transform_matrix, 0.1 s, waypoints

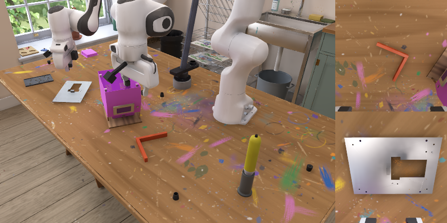R 482 -316 157, -4 -4 -100, -73 -68 6, 30. L 527 286 291, 0 0 -100, 0 -100 0, 80. Camera 1031 974 735, -58 -61 -54, -73 69 0
right matrix: 0.677 -0.735 -0.039 0.482 -0.736 -0.676 -0.040 -0.316 0.003 0.056 -0.998 0.157; gripper: 0.030
left matrix: 1.000 0.000 -0.002 0.527 0.000 -1.000 -0.001 0.286 -0.002 0.001 -1.000 0.291; gripper: 0.080

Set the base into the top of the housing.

right matrix: 0.673 -0.739 -0.035 0.482 -0.740 -0.672 -0.034 -0.316 0.002 0.049 -0.999 0.152
